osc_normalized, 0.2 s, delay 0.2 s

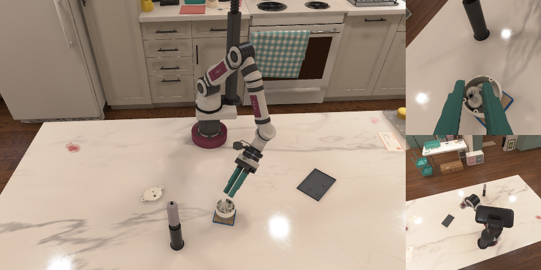R 440 50 120, 54 -55 -63, -84 -42 -35, 22. Camera 1133 -48 964, -77 1 -64, 3 100 -2

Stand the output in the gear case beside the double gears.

[0.018, -0.002, 0.001, 0.197, 0.023, -0.280, 0.45]
